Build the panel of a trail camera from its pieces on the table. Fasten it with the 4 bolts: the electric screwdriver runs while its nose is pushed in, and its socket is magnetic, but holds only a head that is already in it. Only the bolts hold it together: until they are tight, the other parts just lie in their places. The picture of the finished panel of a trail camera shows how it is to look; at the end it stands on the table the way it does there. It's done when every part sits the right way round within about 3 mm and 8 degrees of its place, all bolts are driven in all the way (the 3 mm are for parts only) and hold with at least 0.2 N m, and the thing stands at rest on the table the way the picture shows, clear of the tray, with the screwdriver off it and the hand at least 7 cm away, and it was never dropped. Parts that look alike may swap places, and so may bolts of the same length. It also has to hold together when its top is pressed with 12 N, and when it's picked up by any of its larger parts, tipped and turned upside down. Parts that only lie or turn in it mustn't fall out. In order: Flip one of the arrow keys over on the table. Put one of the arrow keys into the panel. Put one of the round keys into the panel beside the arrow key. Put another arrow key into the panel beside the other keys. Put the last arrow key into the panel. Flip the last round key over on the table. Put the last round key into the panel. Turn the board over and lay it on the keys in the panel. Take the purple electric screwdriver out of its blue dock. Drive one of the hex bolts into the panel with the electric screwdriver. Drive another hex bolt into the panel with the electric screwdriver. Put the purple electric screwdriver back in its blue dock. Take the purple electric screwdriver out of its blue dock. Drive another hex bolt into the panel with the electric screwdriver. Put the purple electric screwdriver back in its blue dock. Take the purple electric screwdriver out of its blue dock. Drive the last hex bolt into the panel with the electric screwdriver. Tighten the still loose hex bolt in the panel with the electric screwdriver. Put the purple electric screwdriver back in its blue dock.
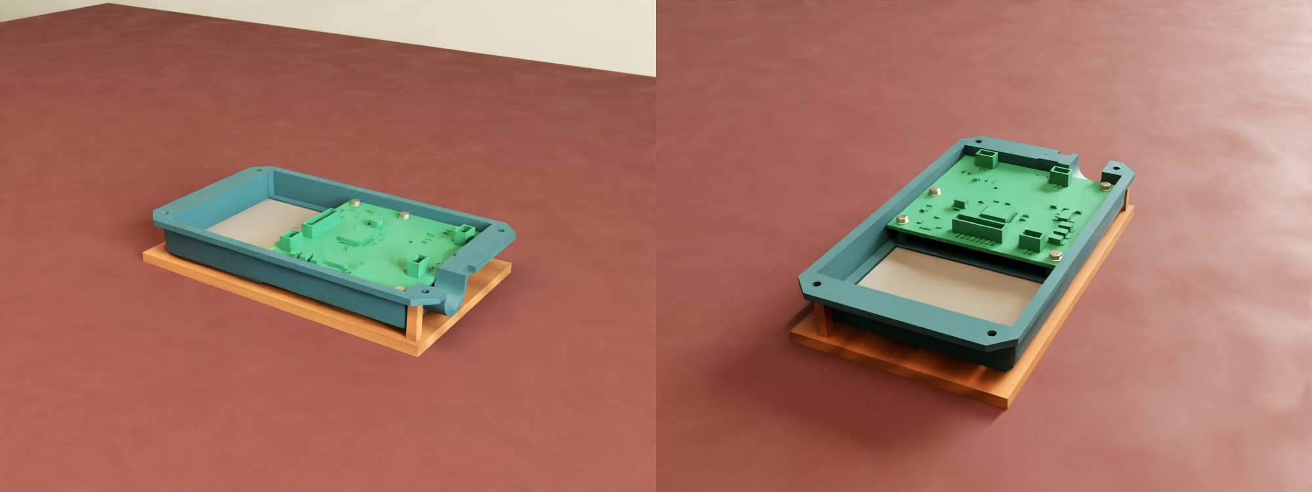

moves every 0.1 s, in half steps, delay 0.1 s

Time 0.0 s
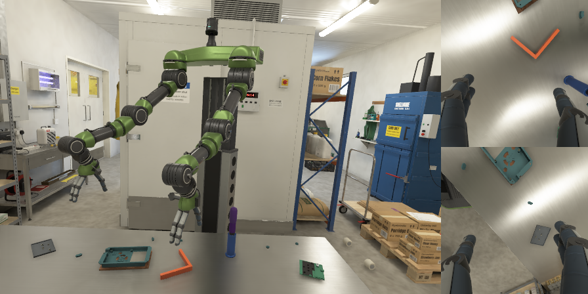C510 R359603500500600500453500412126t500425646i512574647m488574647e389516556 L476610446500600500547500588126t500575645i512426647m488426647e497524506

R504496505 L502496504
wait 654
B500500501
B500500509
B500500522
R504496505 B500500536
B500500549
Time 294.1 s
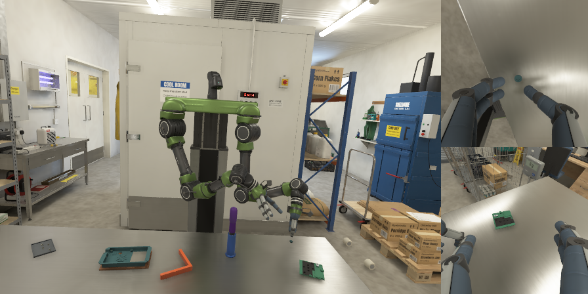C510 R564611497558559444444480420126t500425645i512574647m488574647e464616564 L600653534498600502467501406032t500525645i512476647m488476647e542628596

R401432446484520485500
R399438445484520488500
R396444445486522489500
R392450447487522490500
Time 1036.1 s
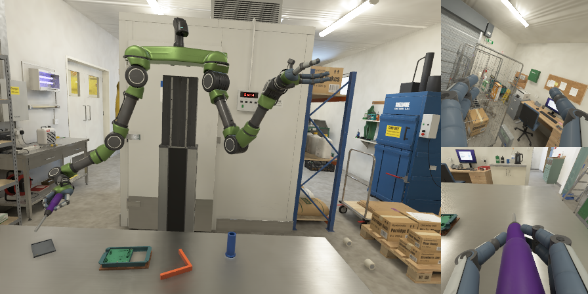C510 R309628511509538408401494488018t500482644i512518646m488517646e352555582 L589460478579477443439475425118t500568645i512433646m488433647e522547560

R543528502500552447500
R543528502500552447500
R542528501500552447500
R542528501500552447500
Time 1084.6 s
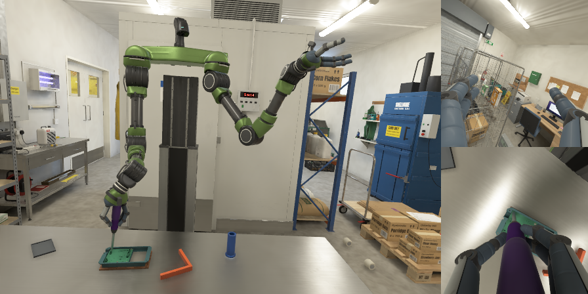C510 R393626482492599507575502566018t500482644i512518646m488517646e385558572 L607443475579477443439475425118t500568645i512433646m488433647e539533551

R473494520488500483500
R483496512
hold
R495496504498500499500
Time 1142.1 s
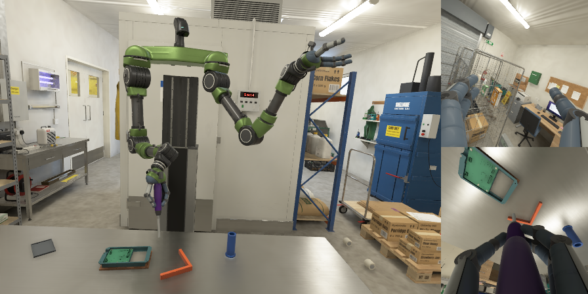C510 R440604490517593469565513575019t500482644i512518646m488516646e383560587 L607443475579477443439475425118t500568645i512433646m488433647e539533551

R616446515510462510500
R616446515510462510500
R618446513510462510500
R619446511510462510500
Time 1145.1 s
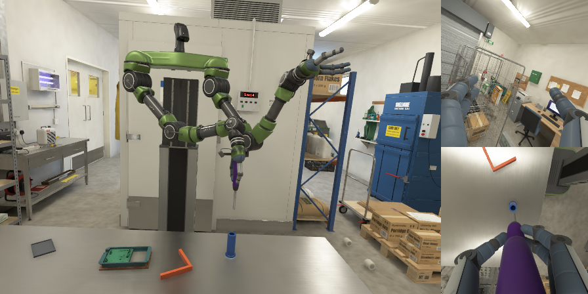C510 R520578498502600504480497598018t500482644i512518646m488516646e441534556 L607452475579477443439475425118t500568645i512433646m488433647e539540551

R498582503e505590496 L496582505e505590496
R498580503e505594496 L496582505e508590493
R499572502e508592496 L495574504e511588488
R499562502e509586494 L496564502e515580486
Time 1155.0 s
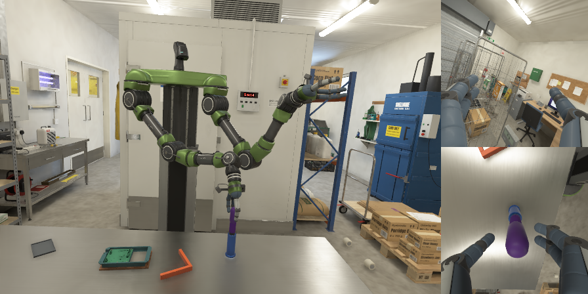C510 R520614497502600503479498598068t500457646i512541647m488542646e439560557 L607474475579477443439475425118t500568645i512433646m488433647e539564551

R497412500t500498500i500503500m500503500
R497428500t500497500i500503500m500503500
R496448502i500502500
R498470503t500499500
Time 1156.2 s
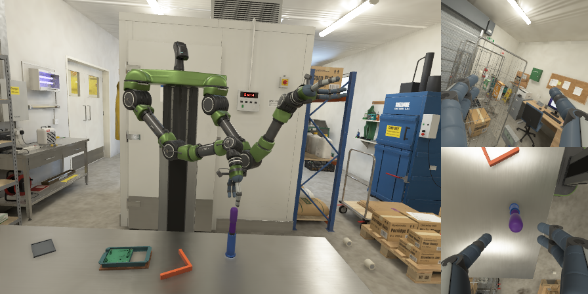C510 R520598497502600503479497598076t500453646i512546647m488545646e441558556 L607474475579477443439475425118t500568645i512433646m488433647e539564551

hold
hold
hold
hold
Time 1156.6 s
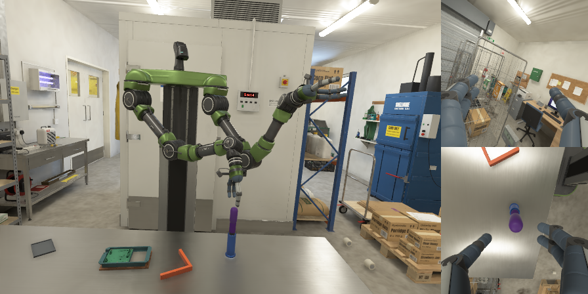C510 R520598497502600503479497598076t500453646i512546647m488545646e441558556 L607474475579477443439475425118t500568645i512433646m488433647e539564551

done
